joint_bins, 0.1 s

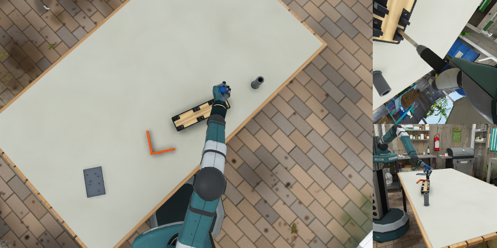R joints 27 55 93 -33 -97, 692 -365 213, 40 -88 -26, 82 47 -33, 0, tips 36 62 103, 20 35 71, 6 35 70. Torso joints 710. Base. Camera 432 -86 1386, 11 -3 -99, -22 -98 1

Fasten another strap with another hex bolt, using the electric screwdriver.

126 128 133 118 120 0 128 128 128 128 128 128 128 128 128 128 128 128 128
